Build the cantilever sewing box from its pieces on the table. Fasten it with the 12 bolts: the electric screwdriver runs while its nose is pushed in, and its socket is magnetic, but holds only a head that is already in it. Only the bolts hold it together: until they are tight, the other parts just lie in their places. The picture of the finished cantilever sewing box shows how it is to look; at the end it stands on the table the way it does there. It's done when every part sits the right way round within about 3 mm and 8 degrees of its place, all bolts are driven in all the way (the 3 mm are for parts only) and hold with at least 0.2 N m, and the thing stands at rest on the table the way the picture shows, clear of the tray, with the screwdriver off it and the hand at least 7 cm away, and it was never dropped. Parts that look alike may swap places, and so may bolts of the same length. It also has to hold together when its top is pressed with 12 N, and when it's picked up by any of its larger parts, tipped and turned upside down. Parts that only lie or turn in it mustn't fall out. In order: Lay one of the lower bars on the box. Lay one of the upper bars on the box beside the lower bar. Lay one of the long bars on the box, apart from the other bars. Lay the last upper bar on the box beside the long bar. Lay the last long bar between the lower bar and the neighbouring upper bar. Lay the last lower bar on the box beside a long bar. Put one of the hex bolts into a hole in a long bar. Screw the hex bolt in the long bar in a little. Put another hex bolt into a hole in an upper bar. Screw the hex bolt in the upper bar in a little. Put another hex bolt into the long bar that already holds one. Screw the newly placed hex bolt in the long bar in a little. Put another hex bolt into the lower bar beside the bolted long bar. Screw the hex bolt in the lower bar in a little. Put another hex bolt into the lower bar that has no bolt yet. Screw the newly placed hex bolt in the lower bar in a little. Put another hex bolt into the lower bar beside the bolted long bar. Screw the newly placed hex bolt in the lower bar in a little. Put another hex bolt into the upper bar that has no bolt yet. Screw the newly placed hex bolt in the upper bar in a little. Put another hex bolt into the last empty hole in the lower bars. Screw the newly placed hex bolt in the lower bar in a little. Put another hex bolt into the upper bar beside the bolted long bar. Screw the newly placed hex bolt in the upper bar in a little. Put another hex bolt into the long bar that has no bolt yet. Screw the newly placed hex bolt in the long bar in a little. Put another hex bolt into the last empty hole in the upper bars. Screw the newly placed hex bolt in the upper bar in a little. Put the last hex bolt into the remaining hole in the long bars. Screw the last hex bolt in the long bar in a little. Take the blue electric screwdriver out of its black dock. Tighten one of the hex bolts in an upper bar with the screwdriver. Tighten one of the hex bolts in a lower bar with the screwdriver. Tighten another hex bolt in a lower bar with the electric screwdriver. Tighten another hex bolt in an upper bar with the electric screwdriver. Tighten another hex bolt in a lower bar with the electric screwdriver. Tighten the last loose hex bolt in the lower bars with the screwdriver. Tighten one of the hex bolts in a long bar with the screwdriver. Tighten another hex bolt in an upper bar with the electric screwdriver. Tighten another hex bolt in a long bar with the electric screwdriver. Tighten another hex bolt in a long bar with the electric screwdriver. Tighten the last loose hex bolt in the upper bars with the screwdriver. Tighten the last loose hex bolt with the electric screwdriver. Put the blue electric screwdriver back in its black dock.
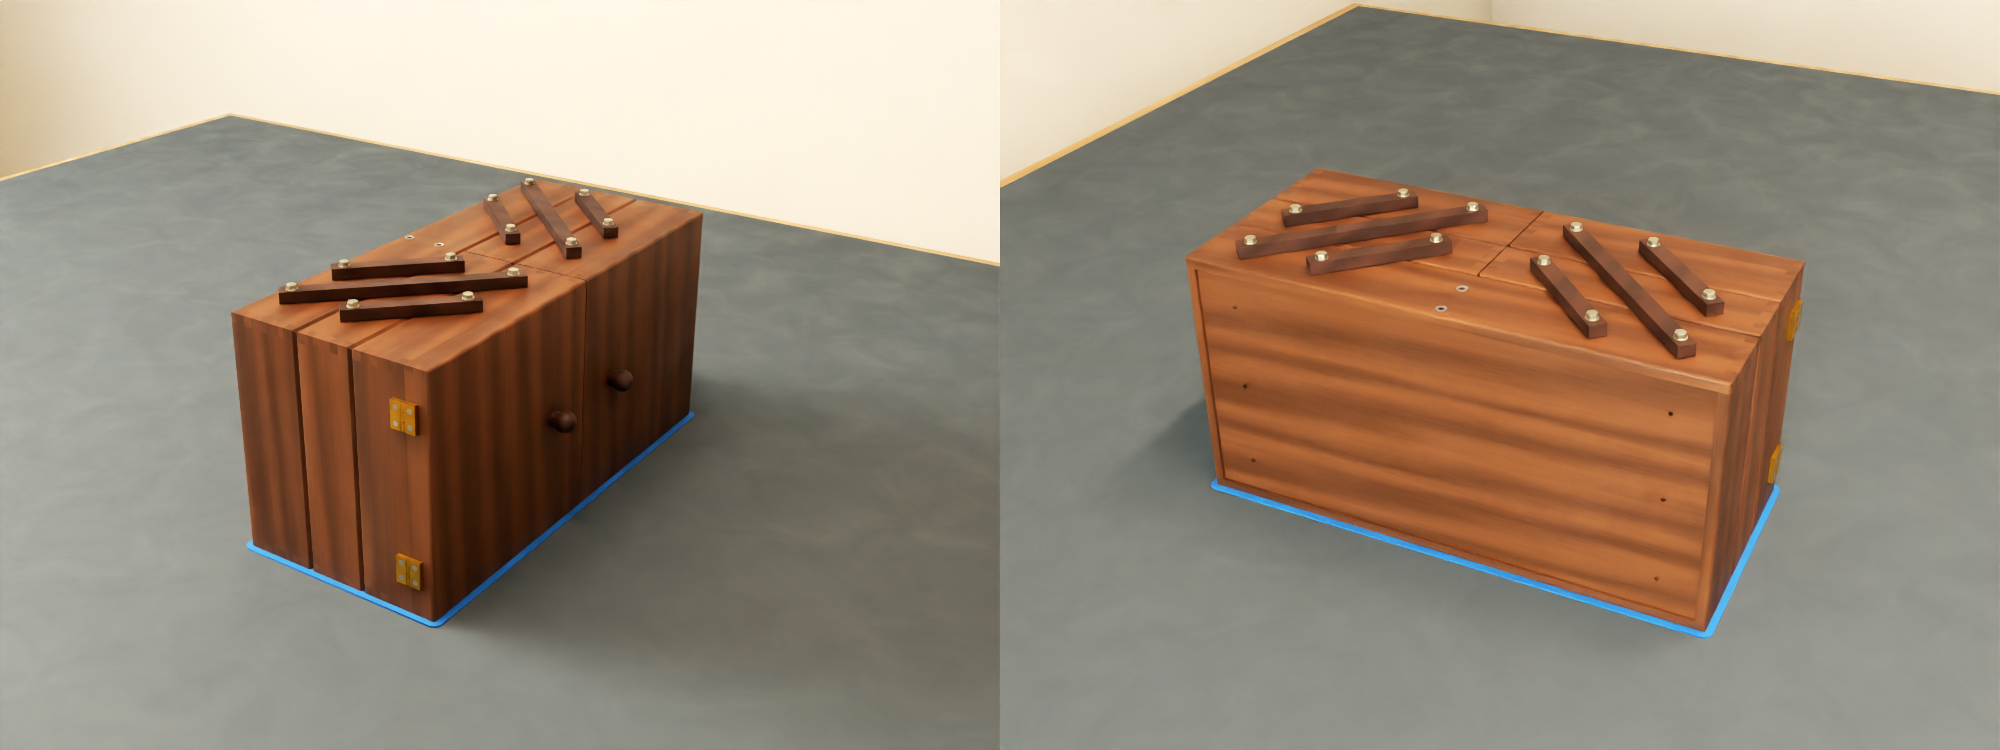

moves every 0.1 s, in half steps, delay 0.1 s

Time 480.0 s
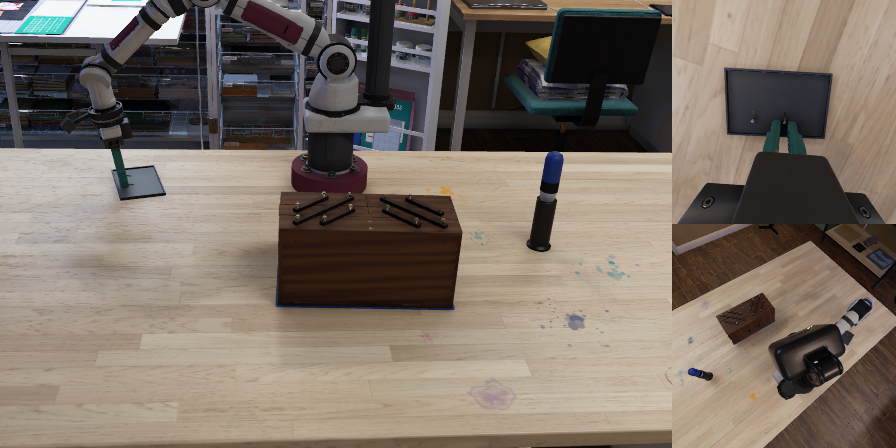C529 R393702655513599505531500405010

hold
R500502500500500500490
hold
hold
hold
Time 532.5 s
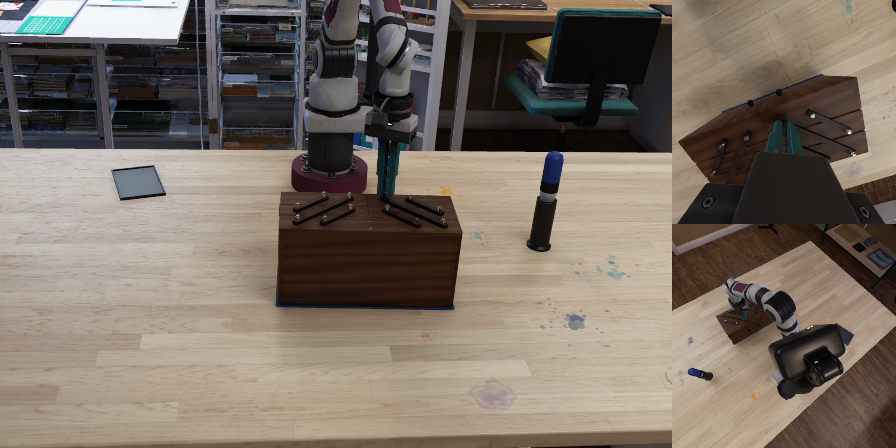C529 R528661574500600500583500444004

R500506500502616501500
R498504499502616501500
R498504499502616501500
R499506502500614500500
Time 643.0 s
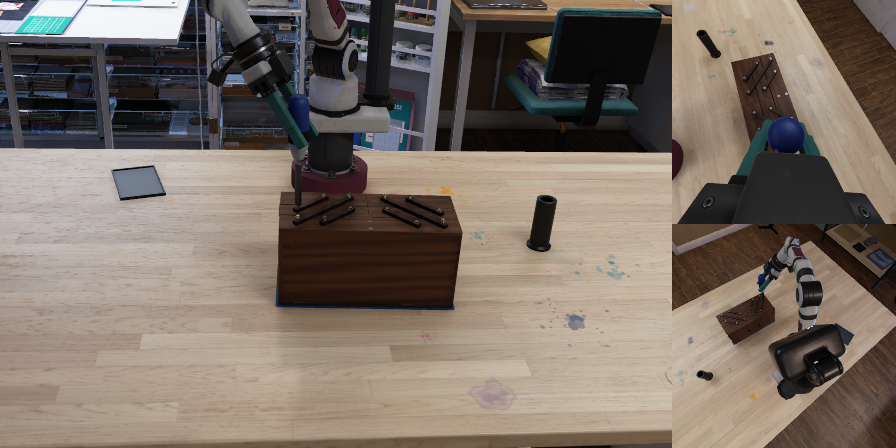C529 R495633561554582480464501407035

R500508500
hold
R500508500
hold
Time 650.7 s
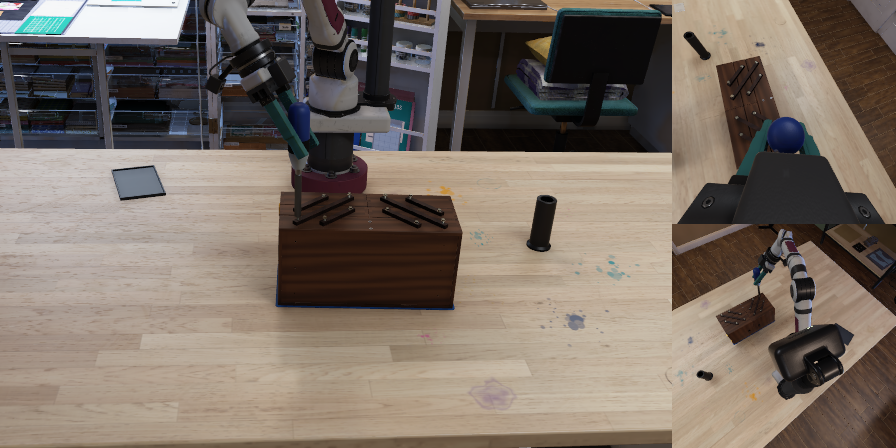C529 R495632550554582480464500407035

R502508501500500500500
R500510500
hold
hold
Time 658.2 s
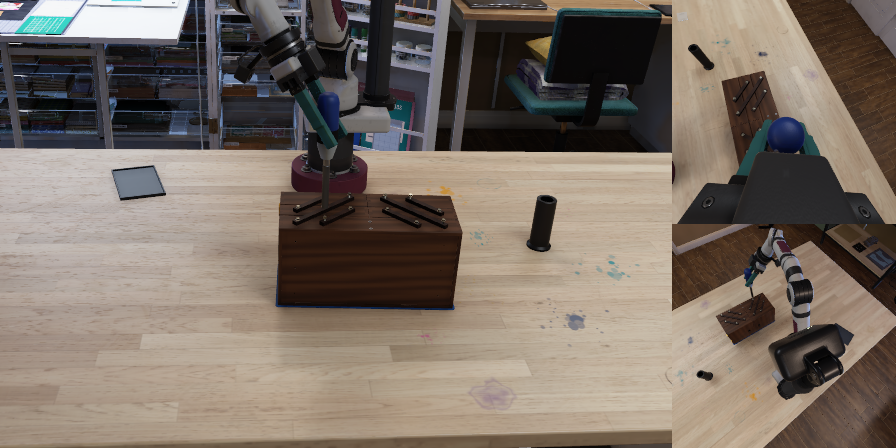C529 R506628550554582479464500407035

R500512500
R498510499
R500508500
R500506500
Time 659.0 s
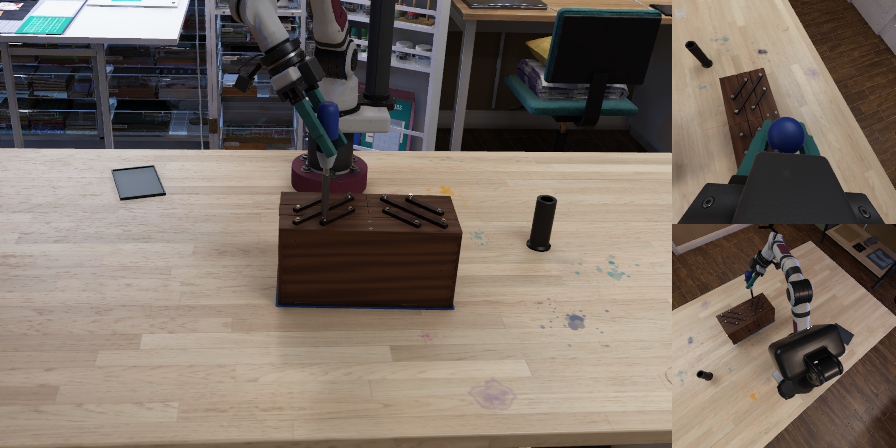C529 R506631550554582479464500407035

R500504500
R500506500
R500508500
R500508500
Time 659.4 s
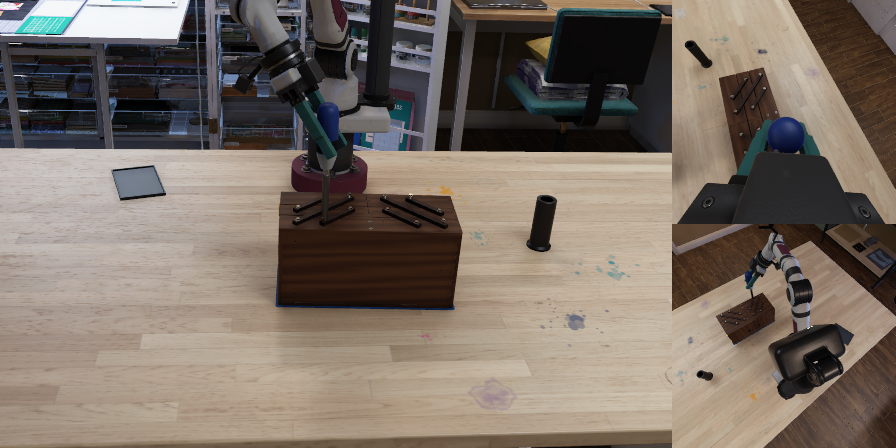C529 R506632550554582479464500407035

R502510501
R502510501
hold
R500508500
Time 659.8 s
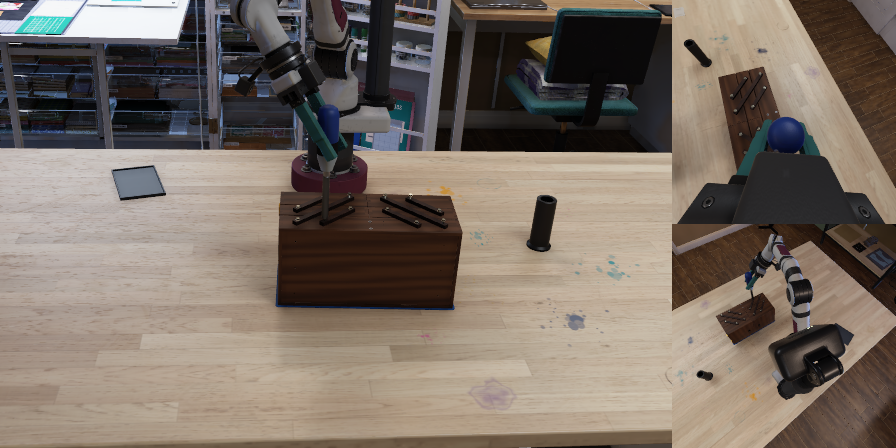C529 R506633550554582479464500407035

hold
hold
hold
hold
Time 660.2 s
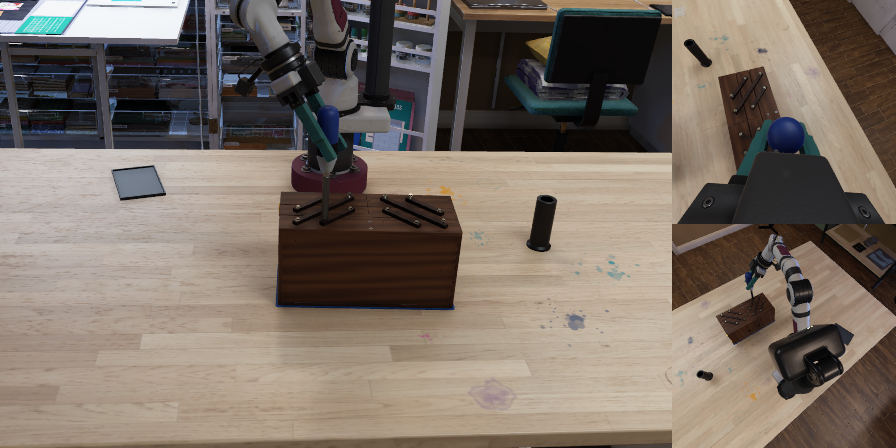C529 R506633550554582479464500407035

hold
R500508500
hold
hold
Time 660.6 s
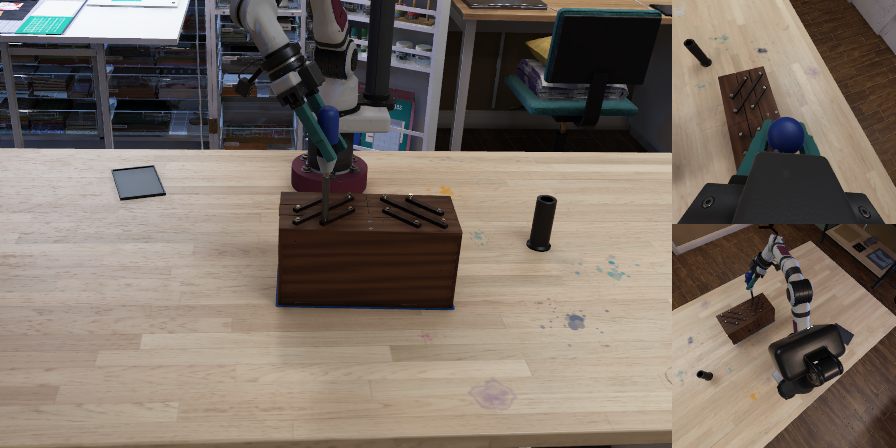C529 R506633550554582479464500407035

hold
R500508500
hold
hold
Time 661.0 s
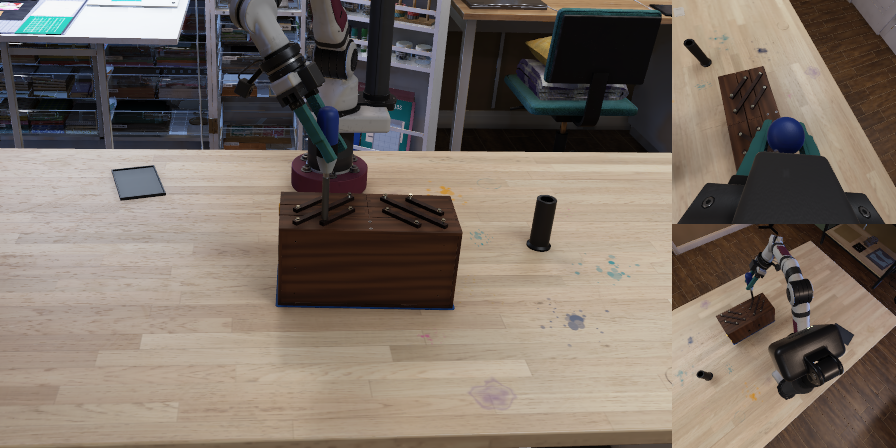C529 R506633550554582479464500407035

hold
hold
hold
R500508500
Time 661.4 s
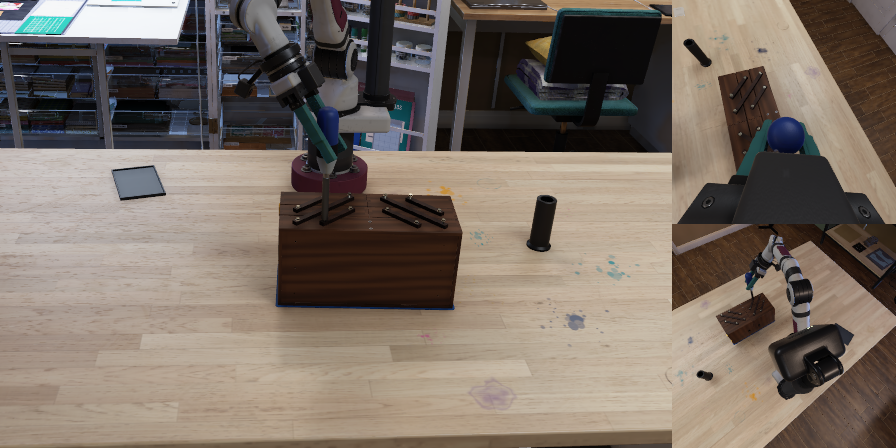C529 R506633550554582479464500407035

hold
R500508500
hold
hold
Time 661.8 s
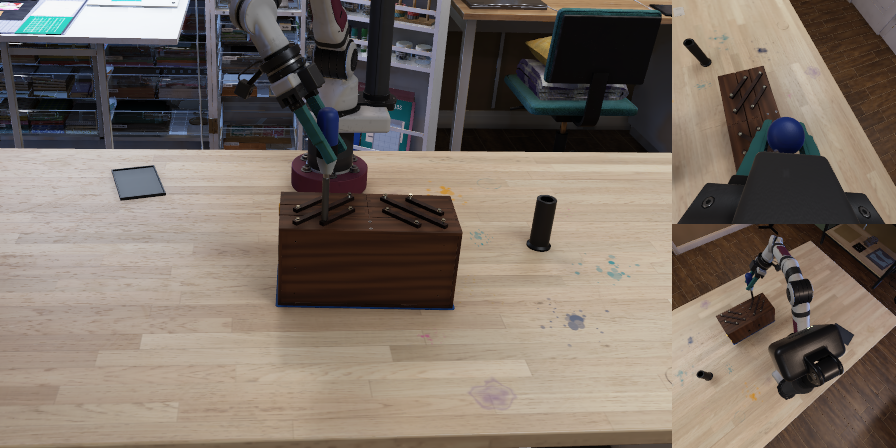C529 R506634550554582479464500407035

hold
hold
hold
R500508500
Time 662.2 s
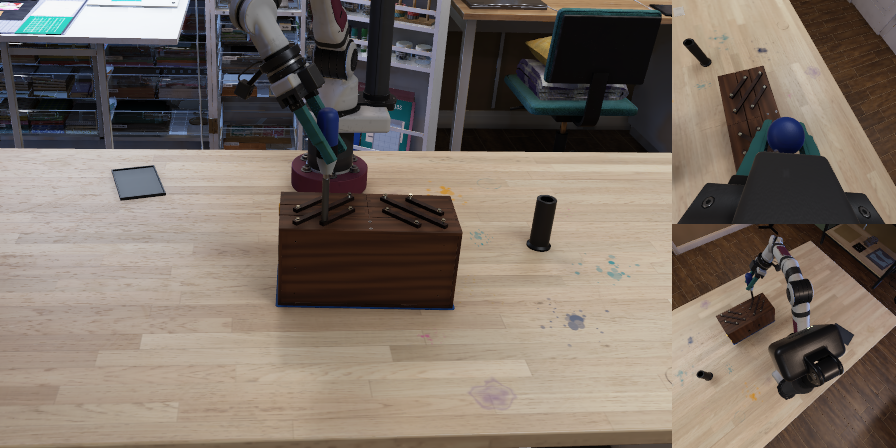C529 R506634550554582479464500407035

hold
hold
hold
hold
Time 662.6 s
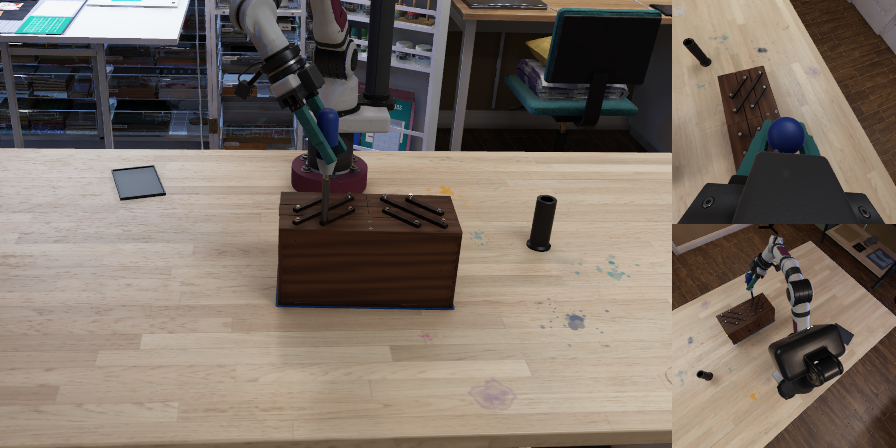C529 R506634550554582479464500407035

hold
hold
hold
hold
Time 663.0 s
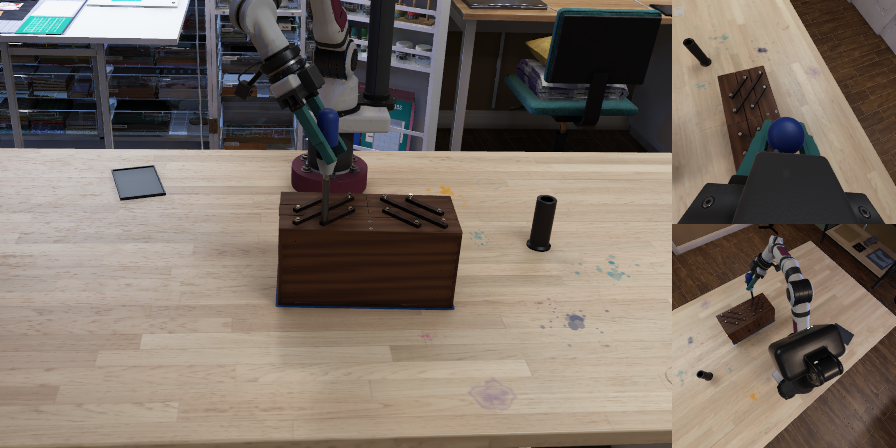C529 R506634550554582480465500406035

hold
hold
hold
hold
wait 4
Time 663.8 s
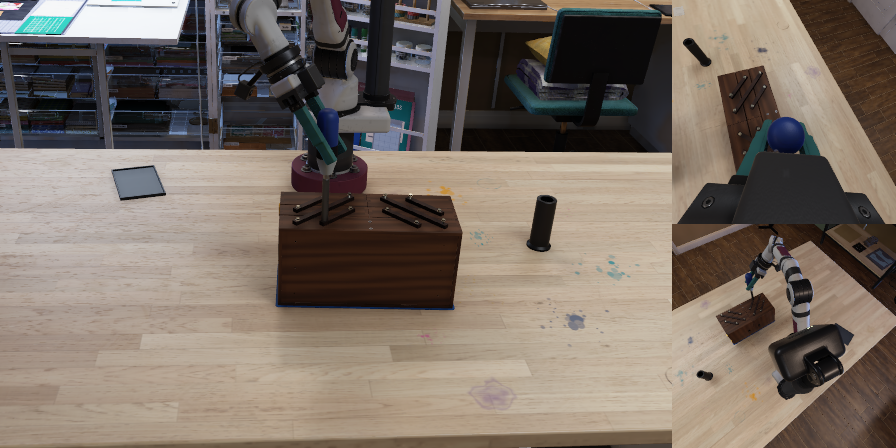C529 R506634550554582479464500407035

hold
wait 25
R500504500
R500500500
R500496500
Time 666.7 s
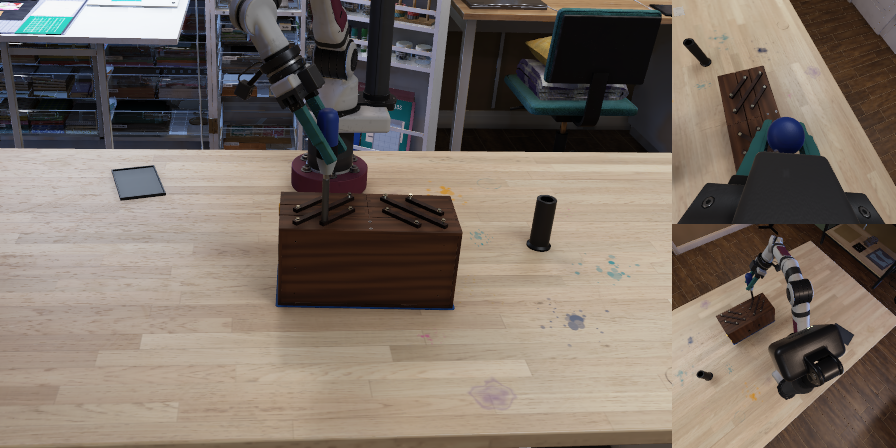C529 R506634550554582479464500407035

R500492500
R501486503
R505476510500496500500
R512470526500488500500
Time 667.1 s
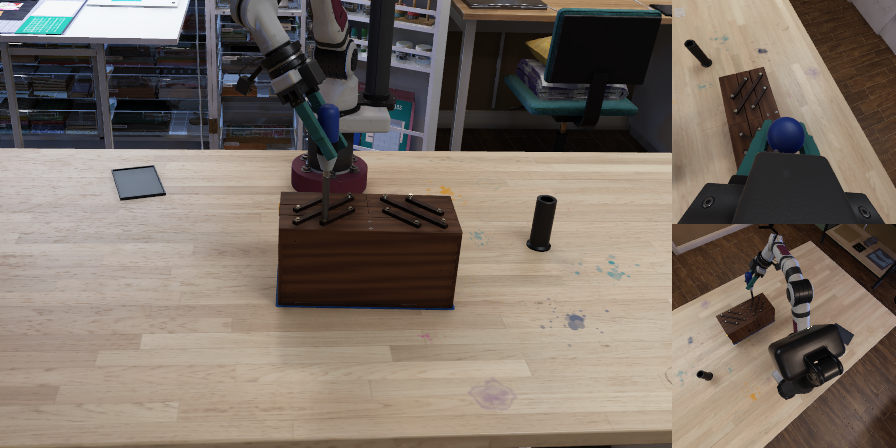C529 R507631551554582480465500406035

R519468543502480501500
R530474564502472501500
R534484576500468500500
R534494576500468500500
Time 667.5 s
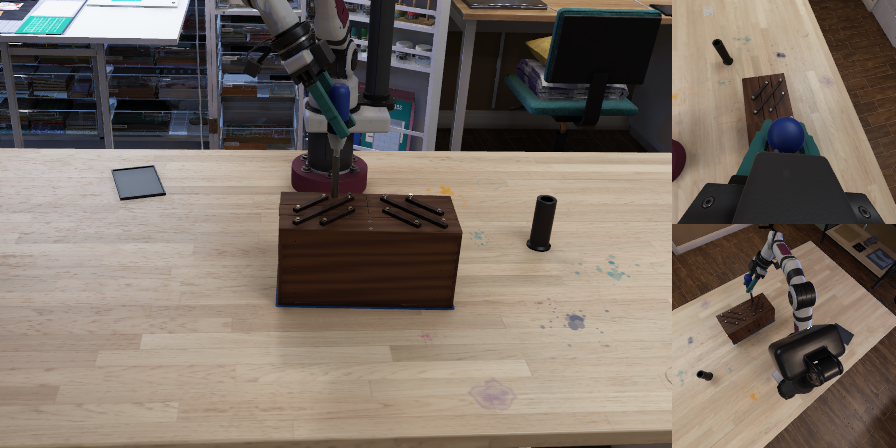C529 R512626563556582489482499402035

R529500568503472499500
R520506550503480499500
R511506529503486499500
R504502512
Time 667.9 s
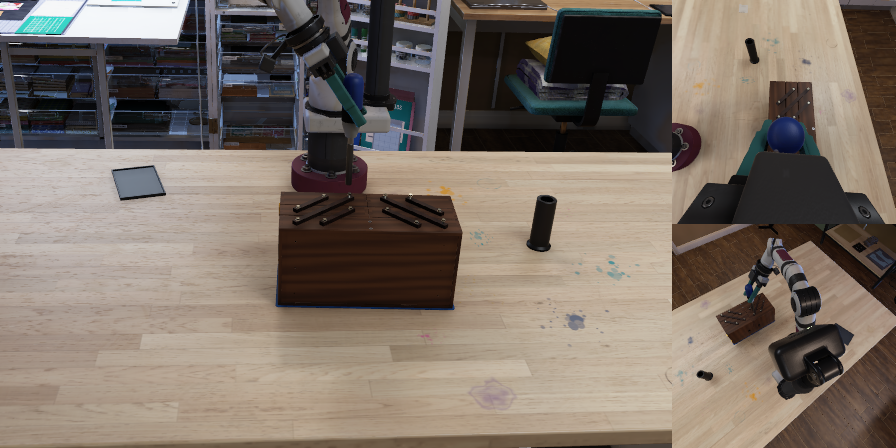C529 R517627573557582498497500400035

R501500503500498500500
hold
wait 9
R500502500
R498508499
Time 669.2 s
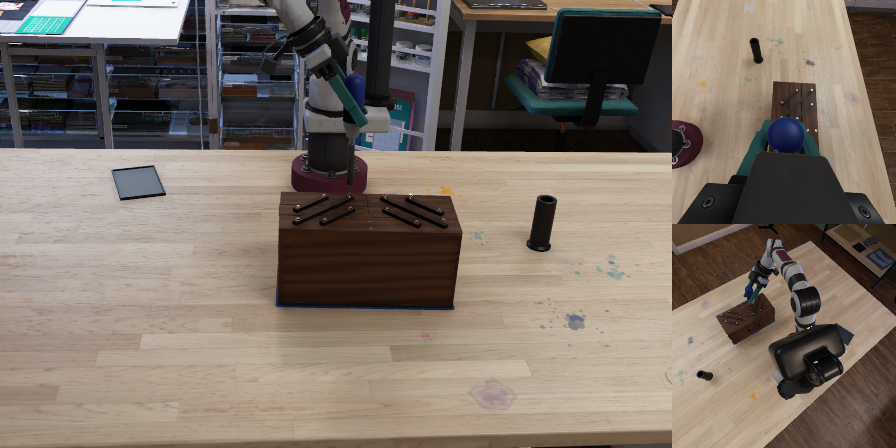C529 R517627574557582499499500400035

R498512499
R500512500
R500510500
R500508500
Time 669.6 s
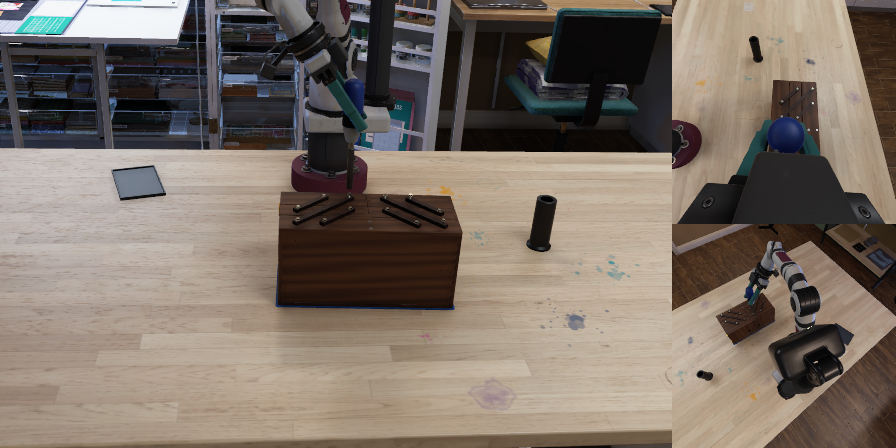C529 R517629574557582499499500400035

R500506500
R500504500
R500502500
R498502499
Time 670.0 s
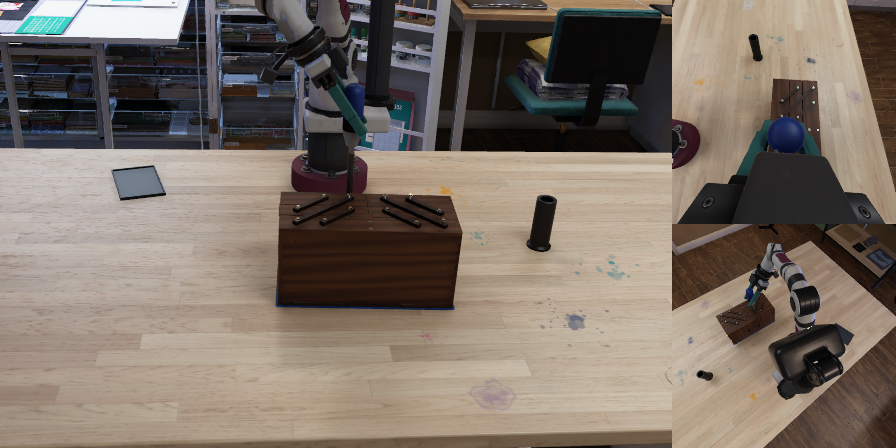C529 R517631574557582499499500400035

R500504500
R500506500
R500506500
R500506500
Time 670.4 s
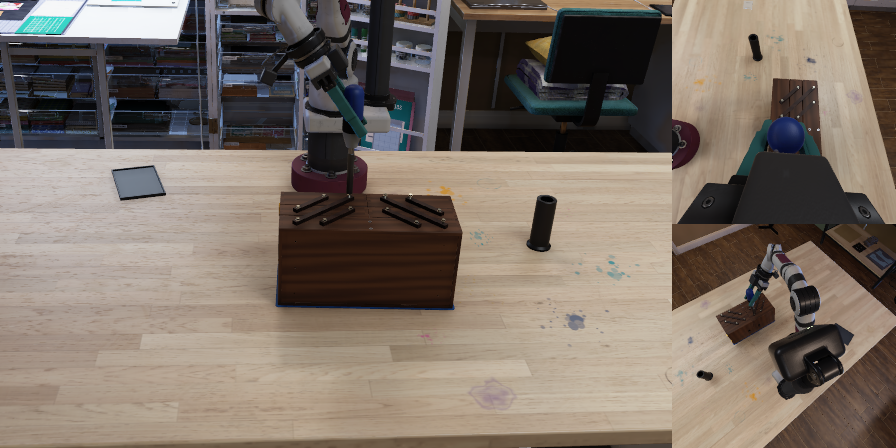C529 R517632574557582499498500400035

R500508500
R500508500
R500506500
R500506500
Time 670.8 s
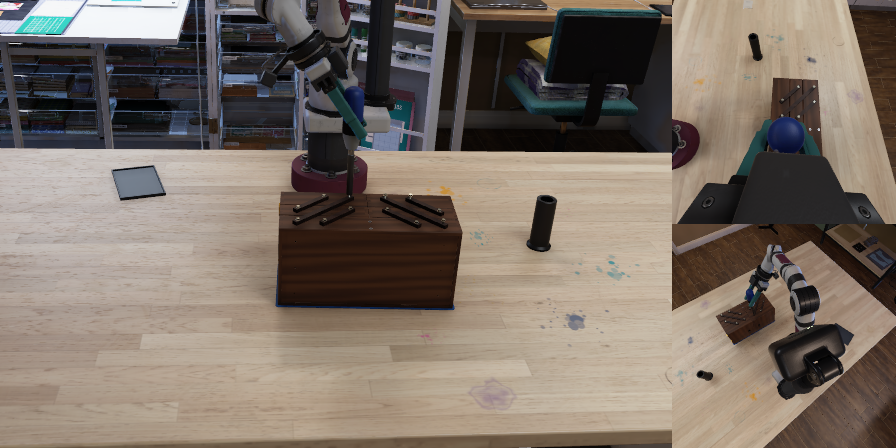C529 R517632574557582499499500400035

R500508500
hold
hold
hold
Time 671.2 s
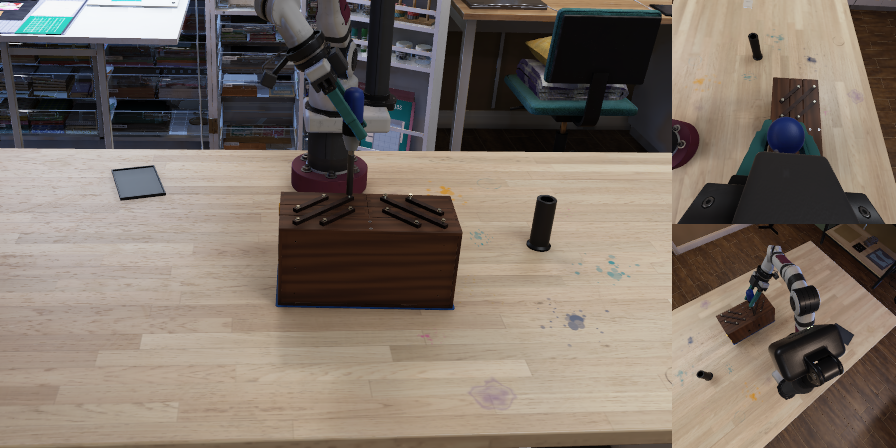C529 R517633574557582499499500400035

hold
hold
hold
R500506500
